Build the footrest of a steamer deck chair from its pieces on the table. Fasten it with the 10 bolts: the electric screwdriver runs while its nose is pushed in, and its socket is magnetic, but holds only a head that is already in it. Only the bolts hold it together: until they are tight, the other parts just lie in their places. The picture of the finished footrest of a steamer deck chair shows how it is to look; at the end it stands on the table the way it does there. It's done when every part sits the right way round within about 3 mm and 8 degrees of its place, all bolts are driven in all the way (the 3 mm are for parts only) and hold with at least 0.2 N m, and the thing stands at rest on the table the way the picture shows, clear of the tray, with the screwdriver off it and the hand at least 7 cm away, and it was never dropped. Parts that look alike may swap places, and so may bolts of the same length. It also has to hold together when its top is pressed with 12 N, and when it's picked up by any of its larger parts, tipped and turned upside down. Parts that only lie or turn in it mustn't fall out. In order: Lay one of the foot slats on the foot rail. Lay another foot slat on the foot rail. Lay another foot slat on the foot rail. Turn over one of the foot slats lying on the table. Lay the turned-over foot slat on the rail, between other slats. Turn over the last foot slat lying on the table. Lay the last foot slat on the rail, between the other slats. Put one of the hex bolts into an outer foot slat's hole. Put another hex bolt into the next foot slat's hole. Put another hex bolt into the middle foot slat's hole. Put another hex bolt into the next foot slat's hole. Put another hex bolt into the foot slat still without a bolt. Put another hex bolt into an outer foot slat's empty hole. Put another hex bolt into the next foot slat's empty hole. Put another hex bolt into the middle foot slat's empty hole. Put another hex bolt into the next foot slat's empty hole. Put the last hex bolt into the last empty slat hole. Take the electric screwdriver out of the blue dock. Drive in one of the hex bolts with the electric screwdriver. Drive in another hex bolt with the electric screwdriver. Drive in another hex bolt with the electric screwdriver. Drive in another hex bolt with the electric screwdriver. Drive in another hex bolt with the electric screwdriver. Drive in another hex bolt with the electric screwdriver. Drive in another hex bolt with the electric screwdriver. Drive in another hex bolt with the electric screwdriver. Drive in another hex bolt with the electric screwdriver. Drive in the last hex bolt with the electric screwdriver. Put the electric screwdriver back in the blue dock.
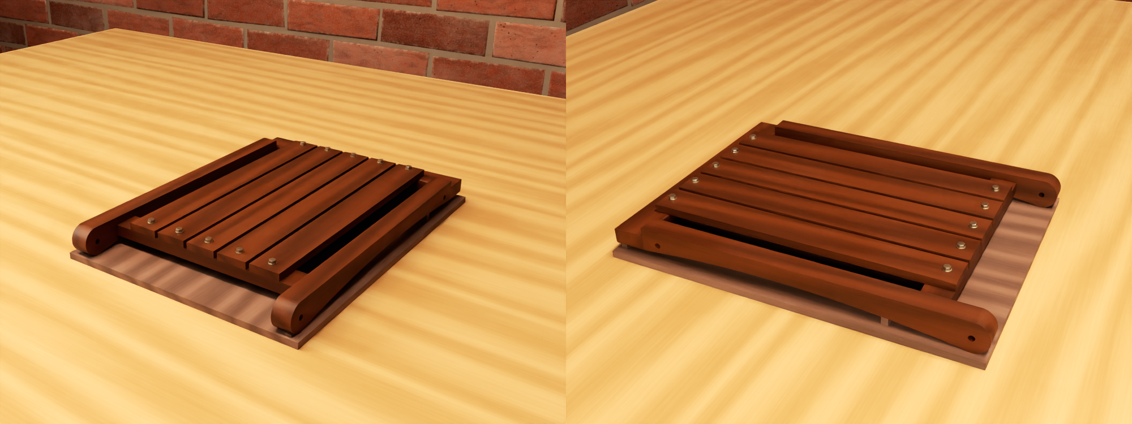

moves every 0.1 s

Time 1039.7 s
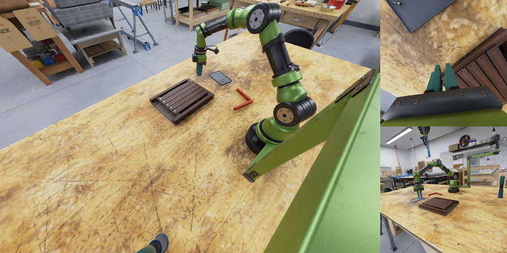C555 R519616437498600500513500401013e561531377

R518501513500530499500
R518501513500530499500
R517500512500530500500
R518501512500530500500
R518501512500530500500
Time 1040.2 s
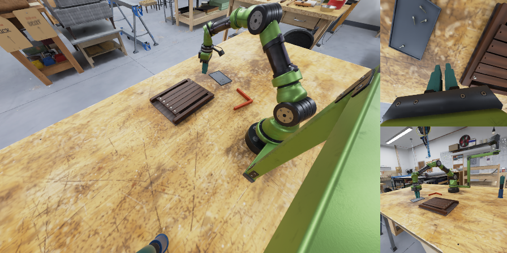C555 R528617443499600500458500409013e562531379

R518502512500530500500
R517501513500530499500
R518501513500530499500
R518501512500530500500
R519502512500530500500
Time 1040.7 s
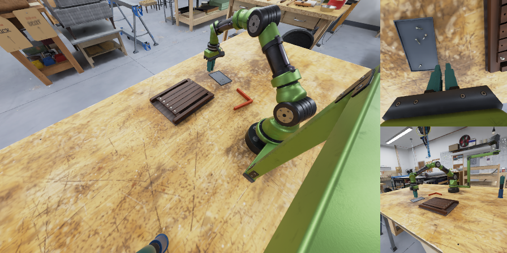C555 R538617450500600501416500445013e563533381

R519502512500530500500
R519503513500530500500
R519505514499529500500
R519508513499527500500
R518510513500525500500
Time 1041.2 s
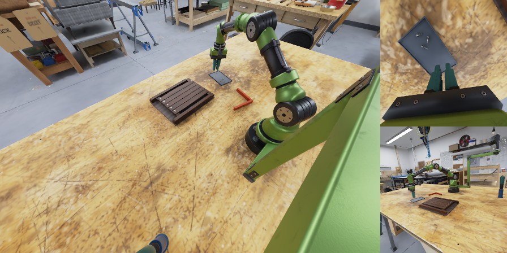C555 R548620457500600500400500495013e564538385

R514512510500520500500
R510516506500515500500
R506516503500509500500
R502515501500504500500
R500509501
